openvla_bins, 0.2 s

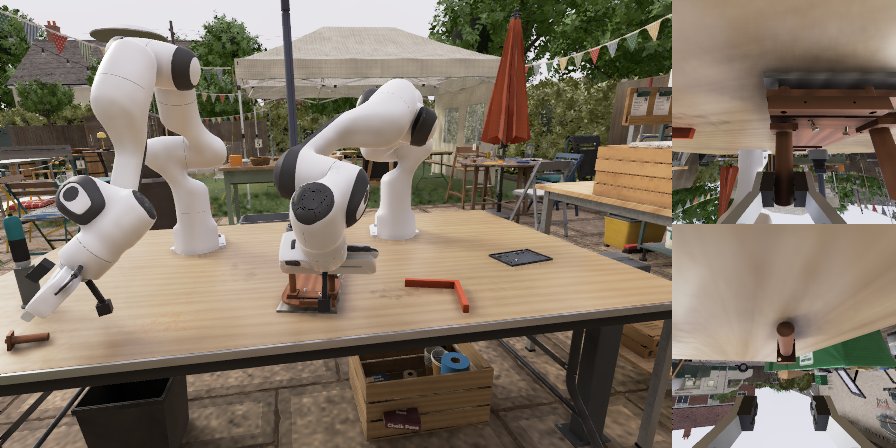R -582 161 679, -67 72 -15, 43 21 -88, 44. L -11 111 784, 9 52 85, -99 1 10, 14. Camera 380, -3 -97 -25

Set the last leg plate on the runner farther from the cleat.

128 128 128 128 128 128 141 128 129 126 137 128 127 0
